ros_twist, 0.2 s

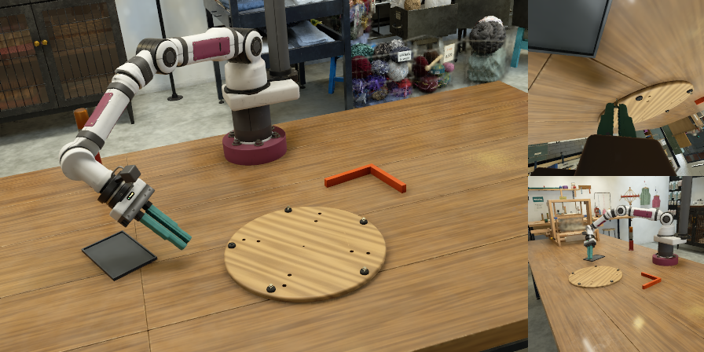R 445 -251 52, 32 65 -69, -65 68 34, 6. Camera 1395 -280 634, -88 19 -45, 26 96 -10

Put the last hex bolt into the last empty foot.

twist: {linear: {x: 0.060, y: 0.107, z: 0.011}, angular: {x: 0.49, y: -1.10, z: 0.43}}
gripper: {position: 0.000}
